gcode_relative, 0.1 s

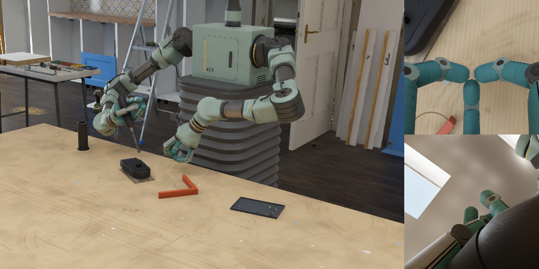R 438 -114 240, 14 86 49, -99 16 0, 25, tips 0 27 135, 12 12 155, -15 8 155. L 392 9 64, 13 -58 -80, -83 -51 24, 8, tips 0 12 132, 10 -6 132, -11 -6 133. Base. Camera 1760 1157 689, -77 -57 -29, -60 80 3

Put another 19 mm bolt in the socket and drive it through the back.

T1 G91 G1 X0.0 Y0.0 Z0.0 A0.0 B0.0 C0.0 S29.1
T2 G91 G1 X1.7 Y21.4 Z-1.1 A1.2 B3.9 C5.5 S7.9
